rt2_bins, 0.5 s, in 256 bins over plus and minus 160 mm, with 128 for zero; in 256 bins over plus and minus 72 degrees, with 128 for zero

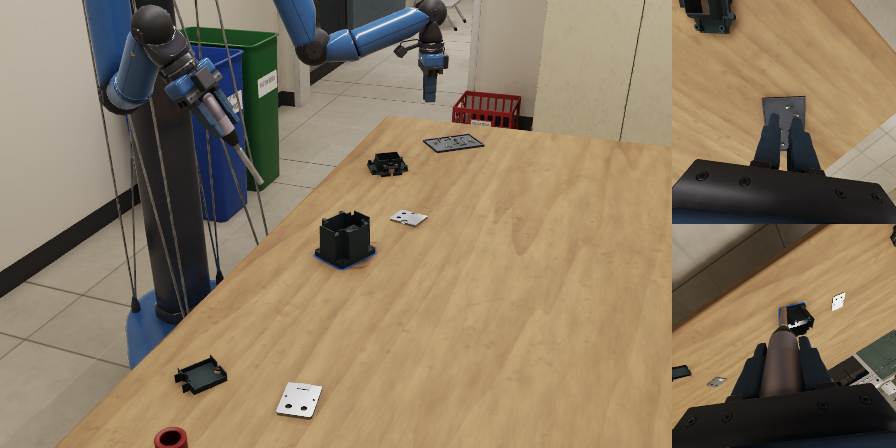R 410 -199 276, 41 33 -85, -11 94 31, 37. L 372 539 150, 1 1 -100, -74 68 0, 14. Base. Camera 1465 -1017 737, -61 65 -46, 74 68 -2

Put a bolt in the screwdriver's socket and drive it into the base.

0 128 128 128 128 128 128 183 128 128 128 128 128 128 216 108 200 118
